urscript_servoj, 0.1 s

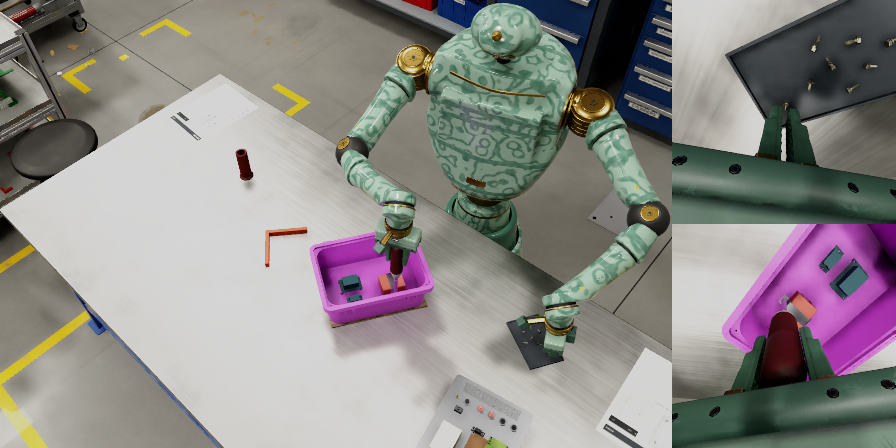R joints 75 16 -62 82 114 -135 -78, 533 -85 196, 0 -1 -100, 9 -100 1, 35. L joints 78 47 -99 77 99 -81 156, 514 359 22, -2 12 -99, -99 -12 0, 7. Torso joints 325. Base. Camera 1448 302 1521, -55 -34 -76, -47 88 -6
servoj([1.3014, 0.2789, -1.0849, 1.4242, 1.9941, -2.3603, -1.3606]) # right
rq_move(174) # right
servoj([1.3529, 0.8169, -1.7332, 1.3367, 1.7240, -1.4121, 2.7149]) # left
rq_move(240) # left
set_torso([0.325])
set_base([0.000, 0.000, 0.0000])

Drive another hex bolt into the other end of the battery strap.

servoj([1.2970, 0.2876, -1.0794, 1.4286, 2.0033, -2.3568, -1.3654]) # right
rq_move(203) # right
servoj([1.3401, 0.8091, -1.7326, 1.3242, 1.7130, -1.3967, 2.7085]) # left
rq_move(236) # left
set_base([0.000, 0.000, 0.0001])
